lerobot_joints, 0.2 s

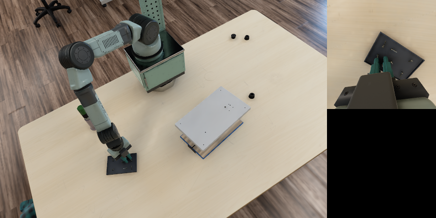R joints 70 65 30 99 -52 24 -24, 355 -383 19, 15 4 -99, 26 -96 0, 13. Camera 894 -322 1084, -53 18 -83, 49 86 -13
{"j1.pos": 70.4, "j2.pos": 65.5, "j3.pos": 30.2, "j4.pos": 99.2, "j5.pos": -51.6, "j6.pos": 24.4, "j7.pos": -24.4, "grip.pos": 14}

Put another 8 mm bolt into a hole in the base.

{"j1.pos": 70.4, "j2.pos": 65.7, "j3.pos": 30.0, "j4.pos": 99.0, "j5.pos": -51.7, "j6.pos": 24.3, "j7.pos": -24.5, "grip.pos": 14}
